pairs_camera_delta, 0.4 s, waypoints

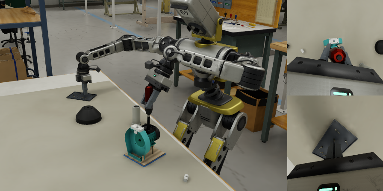R -340 -16 1874, 0 92 39, 53 33 -78, 3. L 11 28 1222, -46 88 10, -46 -33 82, 30. Base. Camera 724, 1 -93 -38

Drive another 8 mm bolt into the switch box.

R: position x=+0 y=-16 z=-8 rotation rx=+0.0 ry=+0.1 rz=-0.1 grip=+3 | L: position x=+0 y=+5 z=+2 rotation rx=+0.3 ry=+0.1 rz=-0.2 grip=-10 | base forward=+0 left=+0 turn_left=+0.0
